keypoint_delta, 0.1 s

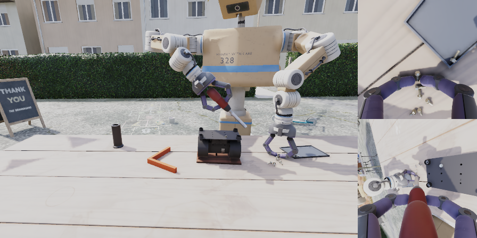R 167 155 692, 68 71 -14, -68 70 24, 23, tips 0 -20 130, 0 19 130. L 388 368 677, 0 100 -1, 77 0 -63, 8, tips 0 13 129, 0 -11 130. Base. Camera 366, -1 28 96, 100 2 0

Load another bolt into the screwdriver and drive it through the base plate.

R500499500490511504510491497t500513493i500478486 L500510501504499498497499504t500500501i500499501 B500500500
